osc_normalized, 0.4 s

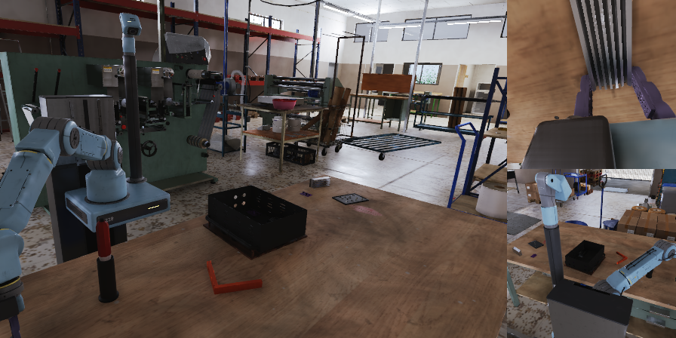R 619 -423 26, 26 0 -97, -3 -100 0, 46. Base. Camera 1324 -483 559, -66 70 -28, 72 70 4

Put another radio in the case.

[-0.251, 0.164, 0.005, 0.000, 0.000, 0.000, -0.11, 0.000, 0.000, 0.000]
